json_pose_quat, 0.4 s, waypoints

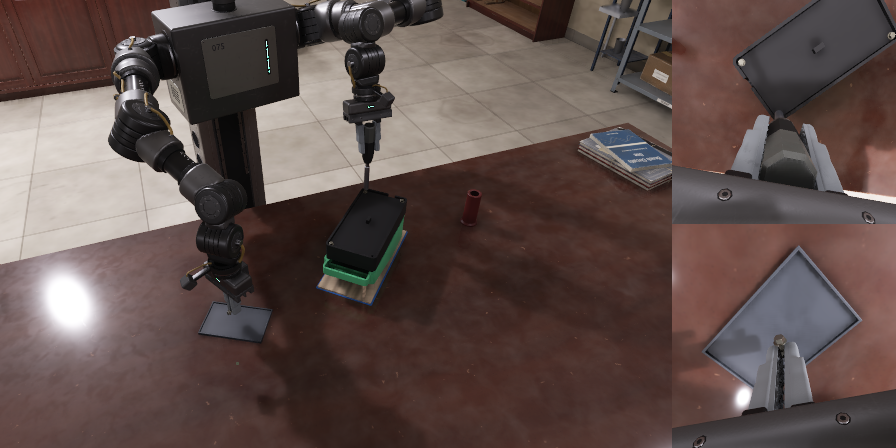R 658 -299 47, 0 0 -100, -96 -27 0, 4. L 537 150 259, 24 -6 -97, -23 -97 1, 29. Base. Camera 1420 -508 922, -65 41 -64, 54 84 0
{"right": {"position": [0.658, -0.299, 0.047], "rotation": [0.002, -0.798, 0.603, 0.001], "gripper": 0.004}, "left": {"position": [0.537, 0.150, 0.259], "rotation": [0.018, 0.986, -0.113, 0.123], "gripper": 0.029}, "base": [0.000, 0.000, 0.000]}

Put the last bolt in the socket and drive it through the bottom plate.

{"right": {"rotation": [0.003, -0.798, 0.603, 0.001], "gripper": 0.000}, "left": {"position": [0.535, 0.150, 0.276], "rotation": [0.018, 0.985, -0.120, 0.120], "gripper": 0.000}, "base": [0.000, 0.000, -0.001]}
